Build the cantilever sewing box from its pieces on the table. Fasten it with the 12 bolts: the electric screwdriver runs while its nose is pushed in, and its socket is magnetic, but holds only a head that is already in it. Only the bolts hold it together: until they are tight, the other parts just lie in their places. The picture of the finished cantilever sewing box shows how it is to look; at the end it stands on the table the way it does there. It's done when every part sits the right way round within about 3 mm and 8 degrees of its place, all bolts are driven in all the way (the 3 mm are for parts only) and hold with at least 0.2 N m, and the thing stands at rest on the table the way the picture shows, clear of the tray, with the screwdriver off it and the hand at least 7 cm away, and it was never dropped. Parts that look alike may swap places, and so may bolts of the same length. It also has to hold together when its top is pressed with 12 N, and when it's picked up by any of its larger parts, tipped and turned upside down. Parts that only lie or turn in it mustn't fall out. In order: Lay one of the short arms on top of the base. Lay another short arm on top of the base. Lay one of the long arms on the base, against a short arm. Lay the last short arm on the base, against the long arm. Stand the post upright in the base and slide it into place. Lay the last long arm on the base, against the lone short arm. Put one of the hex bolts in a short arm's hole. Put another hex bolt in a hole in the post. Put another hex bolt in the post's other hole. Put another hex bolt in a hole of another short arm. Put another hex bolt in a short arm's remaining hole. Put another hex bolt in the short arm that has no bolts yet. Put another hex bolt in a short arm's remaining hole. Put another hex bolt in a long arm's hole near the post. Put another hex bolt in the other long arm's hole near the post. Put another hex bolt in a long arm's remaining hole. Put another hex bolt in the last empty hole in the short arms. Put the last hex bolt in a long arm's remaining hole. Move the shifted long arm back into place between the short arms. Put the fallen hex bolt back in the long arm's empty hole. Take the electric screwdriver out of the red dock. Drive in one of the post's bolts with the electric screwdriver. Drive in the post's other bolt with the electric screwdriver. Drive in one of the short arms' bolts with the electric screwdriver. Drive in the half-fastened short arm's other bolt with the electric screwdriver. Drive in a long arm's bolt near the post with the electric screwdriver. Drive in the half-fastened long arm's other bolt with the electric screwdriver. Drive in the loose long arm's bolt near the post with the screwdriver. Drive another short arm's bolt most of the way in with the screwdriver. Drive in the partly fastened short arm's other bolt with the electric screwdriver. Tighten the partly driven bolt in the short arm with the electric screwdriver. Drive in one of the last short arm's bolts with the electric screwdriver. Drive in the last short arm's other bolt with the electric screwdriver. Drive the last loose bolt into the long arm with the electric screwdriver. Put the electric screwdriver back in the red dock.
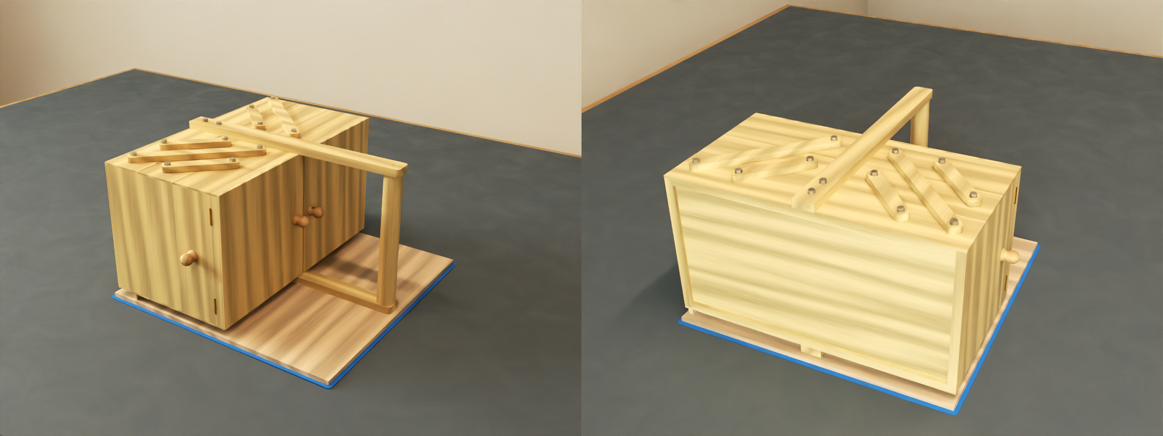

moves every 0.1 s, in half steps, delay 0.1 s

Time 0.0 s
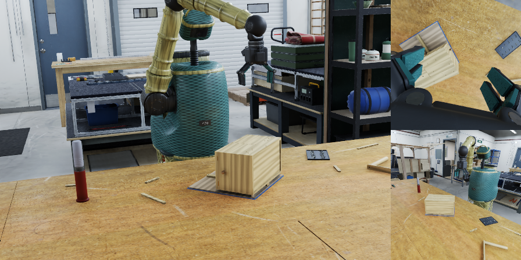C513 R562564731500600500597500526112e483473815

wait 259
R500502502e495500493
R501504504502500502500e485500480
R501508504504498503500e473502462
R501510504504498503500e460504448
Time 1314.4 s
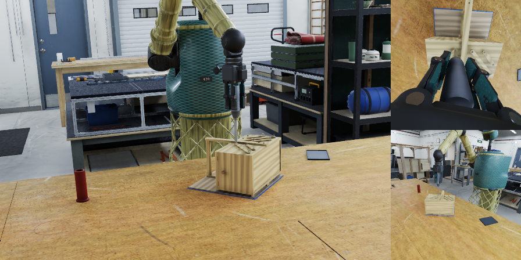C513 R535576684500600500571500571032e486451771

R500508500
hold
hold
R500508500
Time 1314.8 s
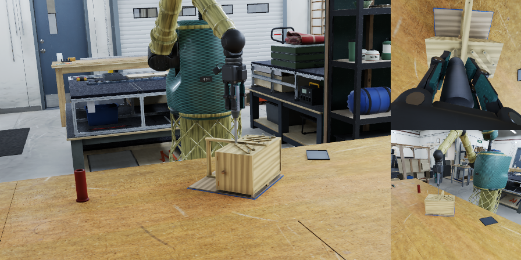C513 R535576684500600500571500571032e486451771

hold
hold
R500508500
hold
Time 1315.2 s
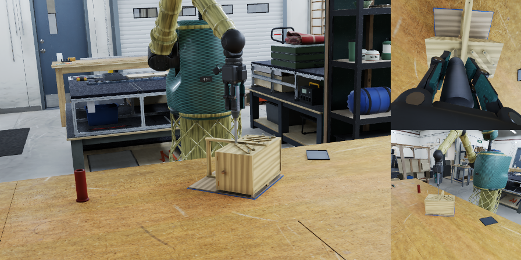C513 R535576684500600500571500571032e486451771

hold
R502508500
hold
R500508500
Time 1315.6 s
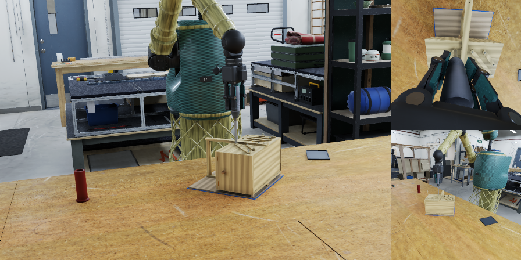C513 R535576684500600500571500571032e486451770

R500508502
hold
R500508500
hold
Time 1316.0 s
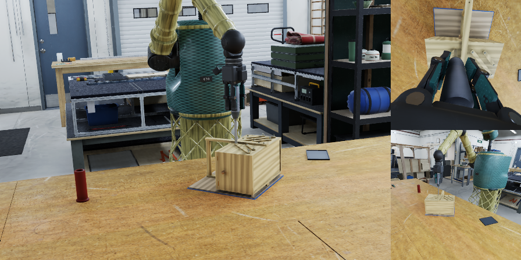C513 R535576684500600500571500571032e486451771

hold
hold
R500508502
hold
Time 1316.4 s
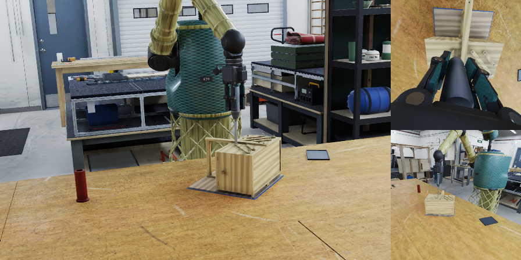C513 R535577684500600500571500571032e486451770

hold
hold
hold
hold
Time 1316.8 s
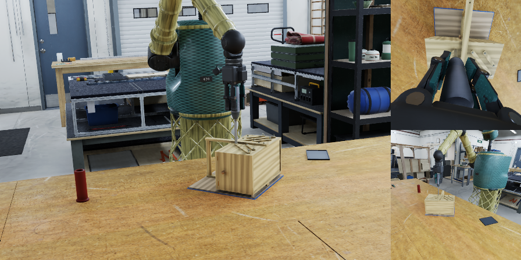C513 R535577684500600500570500571032e486451770

hold
R502508500
hold
hold
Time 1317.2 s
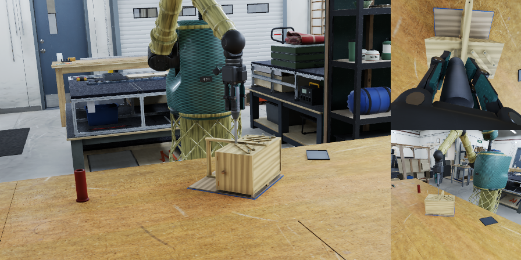C513 R535577684500600500571500571032e486451771

hold
hold
hold
hold
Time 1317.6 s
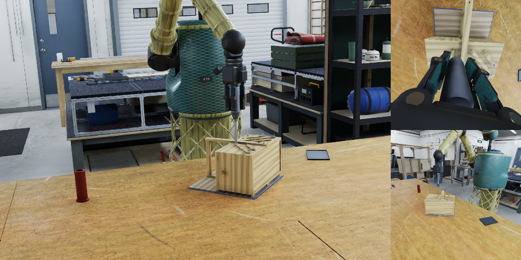C513 R535577684500600500571500571032e487451770

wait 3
R500504500
R500500500
R500494498
R500486498
R506482489
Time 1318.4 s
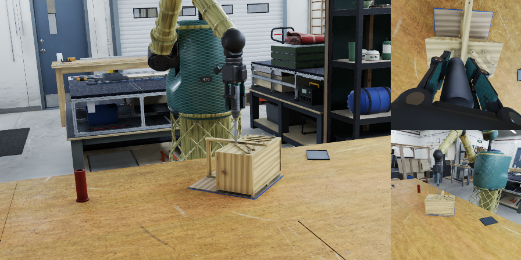C513 R535576684500600501571500571032e486451771

R511474475
R518480456
R523492436
R525502421
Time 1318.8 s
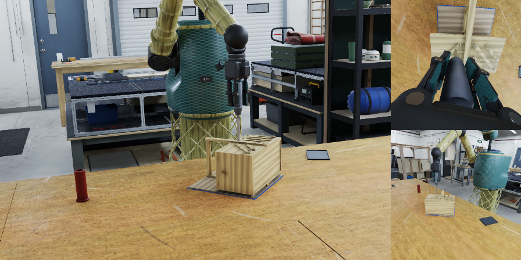C513 R538572677500600500571500571032e487453769

R525504415
R523502414
R521500418
R517500434
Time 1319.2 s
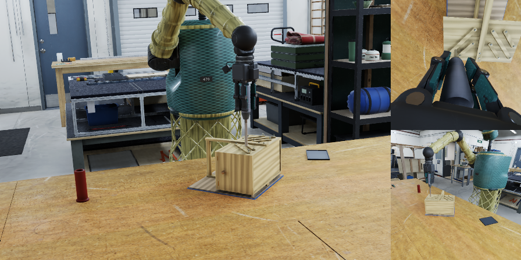C513 R543573659500600501571499571032e491467758

R512498457
R507496481
R503494494
R500496500
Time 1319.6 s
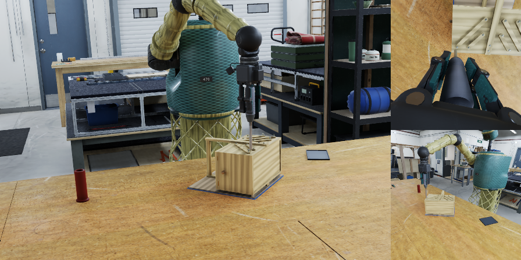C513 R546573651500600501571500571032e494477753

hold
hold
hold
hold
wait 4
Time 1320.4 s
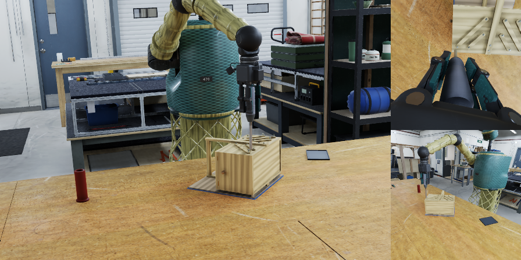C513 R545573651500600500571500571032e494477753

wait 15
R497498506
R495498509
R494496513
R494494517
R496498514
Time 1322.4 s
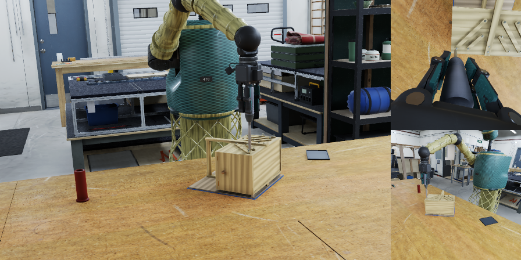C513 R545573652500600500571500571032e493475754

R497500508
hold
hold
hold
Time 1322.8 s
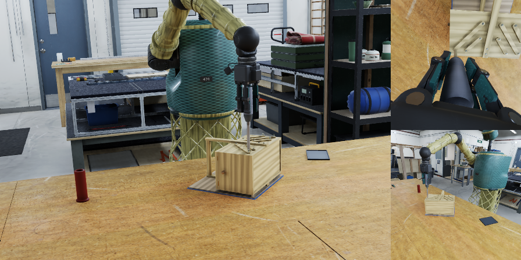C513 R544573654500600500571500571032e493473755

hold
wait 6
R502498498
hold
hold
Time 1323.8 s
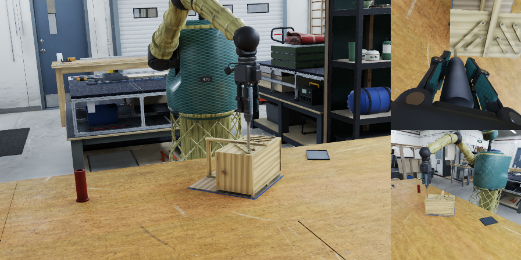C513 R544573654500600500571500571032e493474755

hold
hold
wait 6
R500500500
hold
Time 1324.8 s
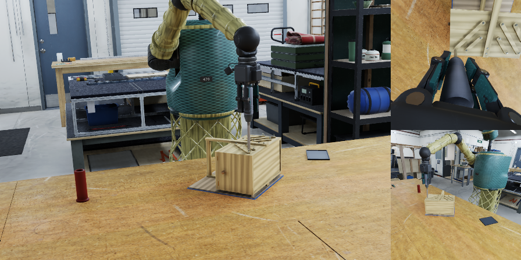C513 R544573654500600500571500571032e493474754

R500502502
hold
R500502500
hold
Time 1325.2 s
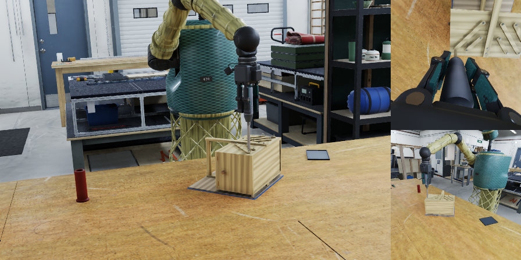C513 R544574654500600500571500571032e493474755

R498500500
hold
R500500500
R500500498
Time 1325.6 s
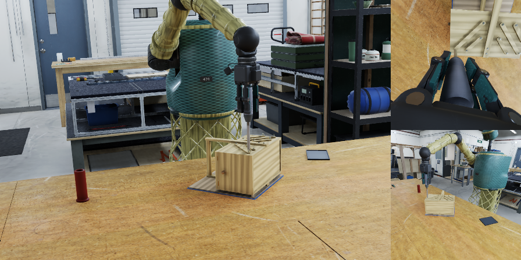C513 R544574654500600500571500571032e493474754

R500498500
R498498502
R498498500
R500498500
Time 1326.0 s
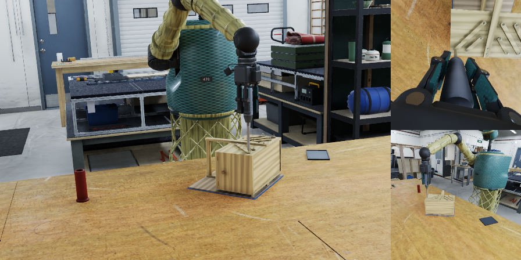C513 R544574653500600500571500571032e493474754

R500500500
R500502502
R500502502
hold
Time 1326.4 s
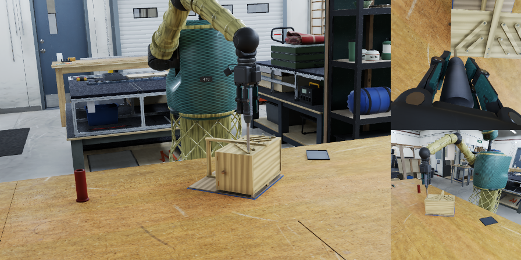C513 R544574653500600500571500571032e493474754

R500500502
hold
R498502502
R498500500
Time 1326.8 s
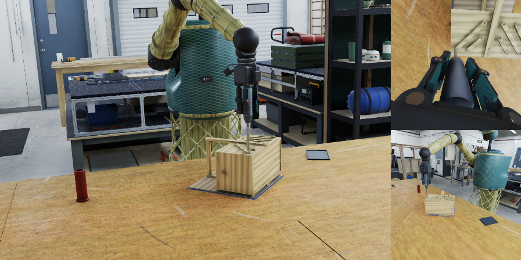C513 R544574654500600500571500571032e493474754

R498500498
R501500496
R502500498
hold
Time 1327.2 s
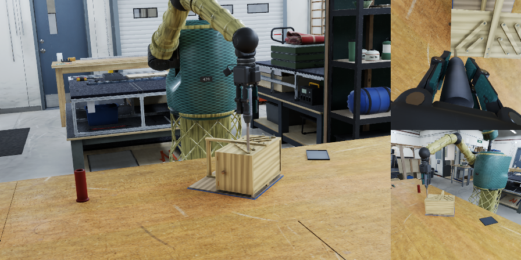C513 R543574653500600501571499571032e492475754

R504500503
hold
R502500502
R500500502
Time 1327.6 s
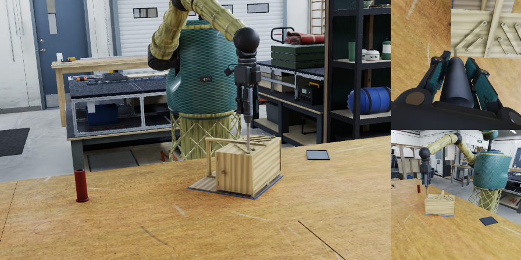C513 R544574653499600500571500571032e493475754

R498500502
hold
hold
hold
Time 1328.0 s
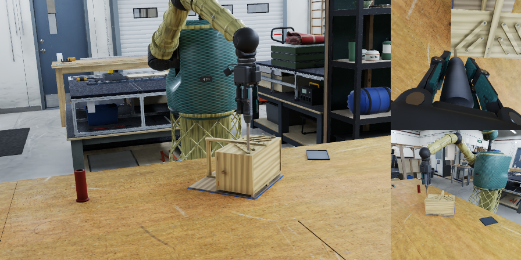C513 R543574653500600500571500571032e493474754

hold
R500502500
hold
hold
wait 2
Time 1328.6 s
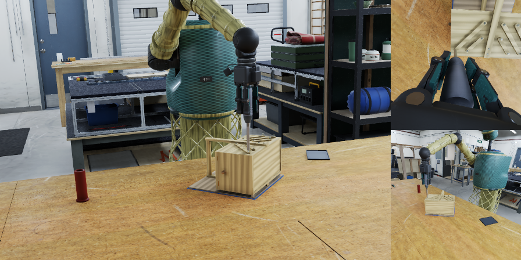C513 R544574653500600500571500571032e493474754

Re519500507
hold
hold
hold
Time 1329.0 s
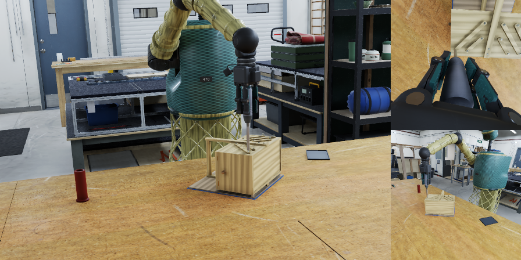C513 R543574653500600500571500571032e495474755

hold
R500504500
R500508500
hold
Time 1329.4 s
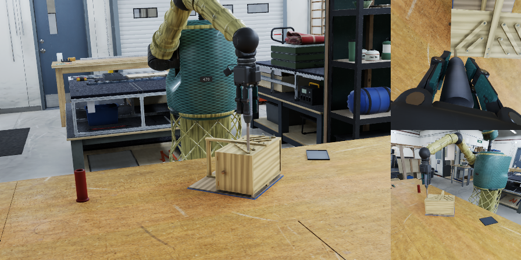C513 R543574653500600500571500571032e495474755

R500508500
hold
hold
R500508500
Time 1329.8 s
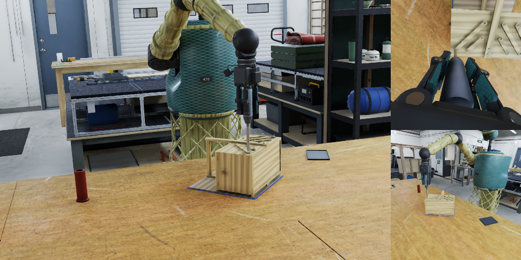C513 R543575653500600500571500571032e495475755

hold
R500508502
R500508502
hold
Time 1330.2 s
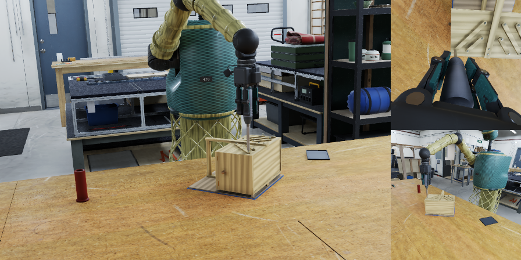C513 R543575653500600500571500571032e495474755

R500508500
hold
R500510500
hold
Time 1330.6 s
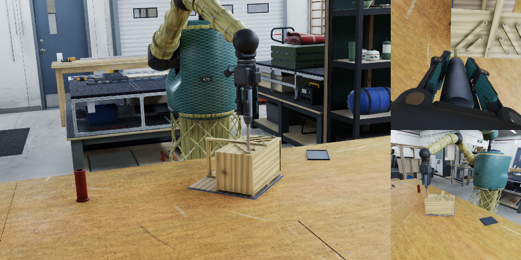C513 R543575653500600500571500571032e495475755

hold
hold
hold
hold
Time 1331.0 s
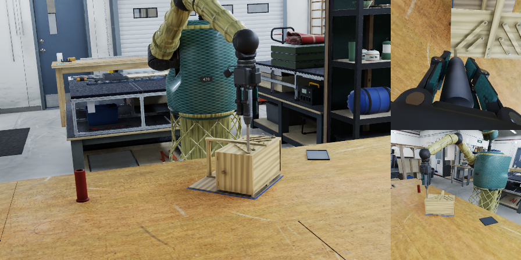C513 R543576653500600500571500571032e495475755

R500508500
R500510500
hold
hold
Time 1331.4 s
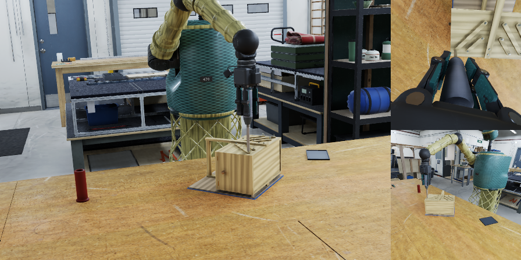C513 R543576653500600500571500571032e495475755

hold
hold
hold
hold
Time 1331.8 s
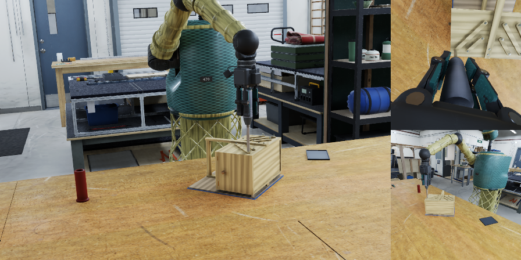C513 R543576653500600500571500571032e495475755

R502510500
hold
R500508500
hold
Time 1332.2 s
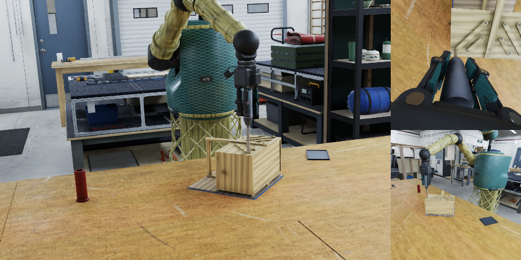C513 R544576653500600500571500571032e495475754

R500508502
hold
R500510500
hold
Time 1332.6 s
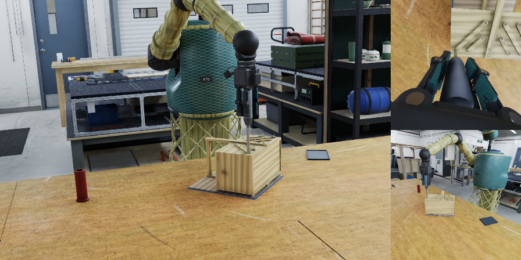C513 R543576653500600500571500571032e495475755

R500508500
hold
R500508502
R500510500
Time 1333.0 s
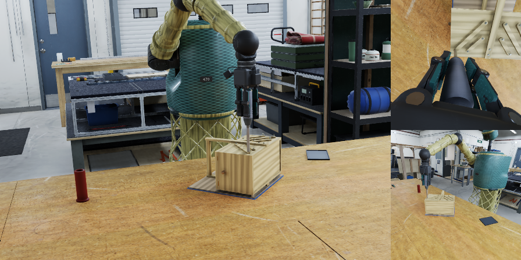C513 R543576653500600500571500571032e495475754

hold
R500508500
hold
hold
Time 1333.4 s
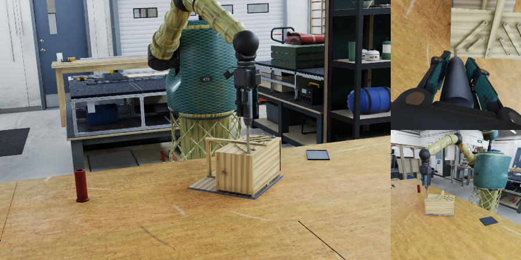C513 R543577653500600500570500571032e495475754

hold
hold
hold
hold
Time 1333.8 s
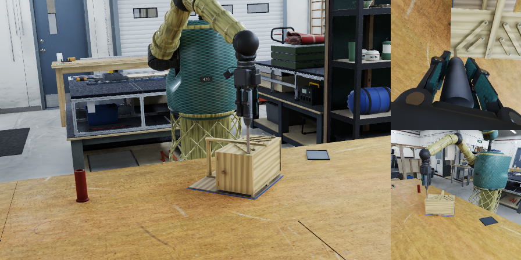C513 R543577653500600500571500571032e495475754

hold
hold
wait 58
R500504500
R500498500
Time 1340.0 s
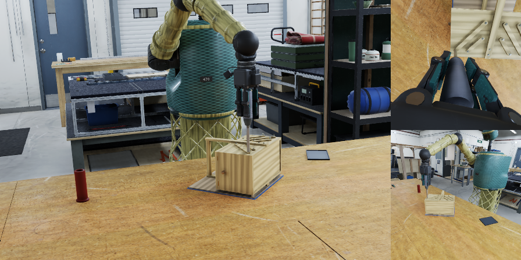C513 R543577653500600500571500571032e495475754

R499488504
R500482514
R503480539e484464516
R505478567
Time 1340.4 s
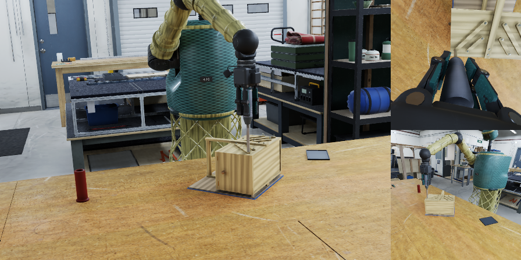C513 R543575654500600499571501571032e495473756

R507486584
R508494592
R507498598e495438550
R505500598
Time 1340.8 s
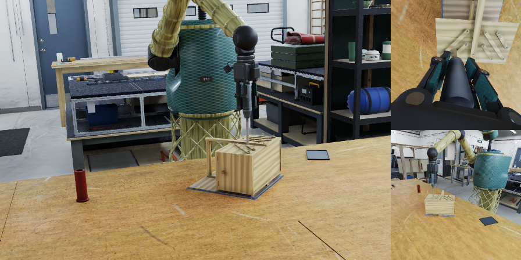C513 R545573670500600500571500571032e493460764

R506500594
R505498581
R504498561
R499496540
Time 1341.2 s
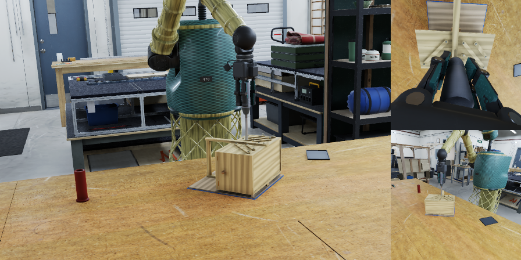C513 R546574690500600500571500571032e493449775

R497498520
hold
hold
hold
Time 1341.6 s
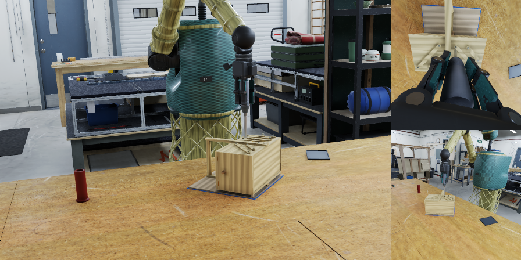C513 R546574695500600500571500571031e493446778

hold
hold
hold
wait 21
Re489502494
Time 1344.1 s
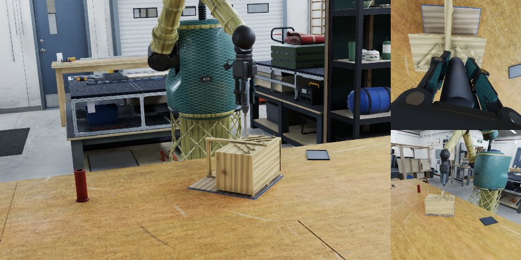C513 R546574695500600500571500571032e493446778

Re466506481
Re446510469
Re438514464
Re436518463
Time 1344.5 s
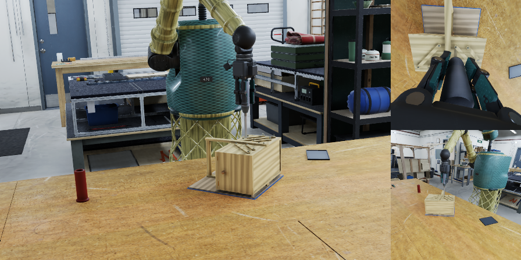C513 R546574695499600500571500571032e486447774

Re438522464
Re438524462
Re438528462
Re444530464
